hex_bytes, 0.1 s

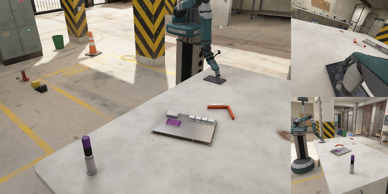R 532 789 1740, 37 93 -1, -5 1 -100, 1, tips 17 35 106, 18 59 108, 7 43 74. Base. Camera 815, -2 48 88, 100 4 0

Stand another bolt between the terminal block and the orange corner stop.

82F83482E7E8819815FC9800800800800800800800800800800800800
